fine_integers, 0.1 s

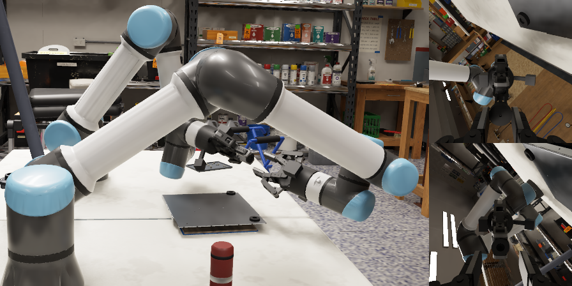R 564 -42 156, -63 76 16, -61 -37 -70, 44. L 515 16 171, 63 -75 -18, 46 55 -70, 26. Camera 232 -1391 485, 14 97 -19, 99 -13 4
56450,-4150,15632,-15289,677,12070,4420,51485,1593,17083,775,19081,-11804,2600

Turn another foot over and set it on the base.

55987,-3661,15644,-15116,685,12140,4420,51576,1643,16980,797,19051,-11818,1622
